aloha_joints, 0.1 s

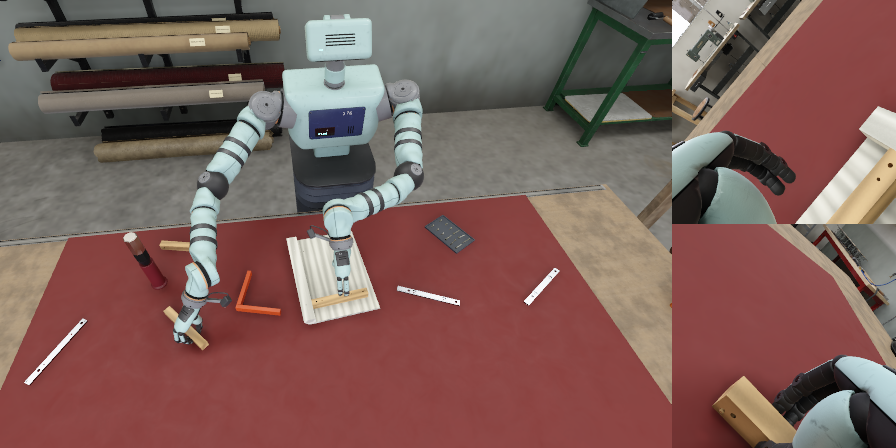R joints 65 50 -44 43 58 -71 79, 686 -489 17, 0 0 -100, 67 -74 0, 16, tips 13 25 104, 20 53 105, 5 54 104. L joints 84 10 -56 63 59 -98 95, 633 -68 97, 2 3 -100, -100 -3 -2, 45, tips 13 -10 104, 20 -68 105, 6 -68 105. Torso joints 181. Base. Camera 1180 -180 981, -65 11 -75, 16 99 1
[1.472, 0.182, -0.974, 1.103, 1.032, -1.716, 1.664, 0.56, 0.013, -0.010, 0.104, 0.020, -0.068, 0.105, 0.006, -0.068, 0.105, 1.141, 0.878, -0.774, 0.753, 1.015, -1.241, 1.387, 0.20, 0.013, 0.025, 0.104, 0.020, 0.053, 0.105, 0.005, 0.054, 0.104, 0.181, 0.000, 0.000, 0.000]

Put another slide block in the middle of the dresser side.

[1.484, 0.183, -0.964, 1.111, 1.046, -1.740, 1.664, 0.56, 0.013, -0.010, 0.104, 0.020, -0.068, 0.105, 0.006, -0.067, 0.106, 1.145, 0.894, -0.763, 0.782, 1.028, -1.275, 1.397, 0.02, 0.015, 0.043, 0.097, 0.018, 0.044, 0.102, 0.005, 0.045, 0.101, 0.181, 0.000, 0.000, 0.000]
